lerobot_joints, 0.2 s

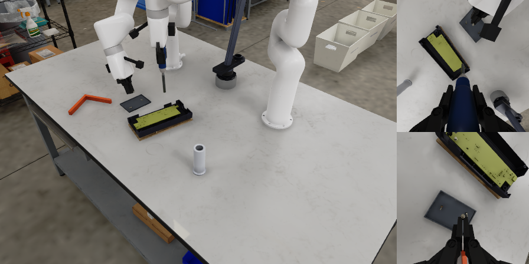R joints 16 -3 -3 149 43 36 -141, 417 -187 88, 1 41 -91, 88 43 20, 2. L joints 35 -2 17 112 1 70 4, 345 -39 267, -1 0 -100, -74 -67 0, 34. Camera 1011 800 818, -54 -52 -66, -70 72 0
{"right_j1.pos": 16.4, "right_j2.pos": -3.4, "right_j3.pos": -3.1, "right_j4.pos": 149.1, "right_j5.pos": 43.0, "right_j6.pos": 35.6, "right_j7.pos": -140.6, "right_grip.pos": 2, "left_j1.pos": 35.4, "left_j2.pos": -1.7, "left_j3.pos": 16.6, "left_j4.pos": 112.3, "left_j5.pos": 0.9, "left_j6.pos": 69.7, "left_j7.pos": 3.6, "left_grip.pos": 38}

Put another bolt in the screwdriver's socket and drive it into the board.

{"right_j1.pos": 13.6, "right_j2.pos": -1.7, "right_j3.pos": -7.5, "right_j4.pos": 147.8, "right_j5.pos": 56.7, "right_j6.pos": 47.5, "right_j7.pos": -149.8, "right_grip.pos": 0, "left_j1.pos": 35.6, "left_j2.pos": 2.4, "left_j3.pos": 17.2, "left_j4.pos": 107.4, "left_j5.pos": -0.3, "left_j6.pos": 70.5, "left_j7.pos": 21.4, "left_grip.pos": 0}
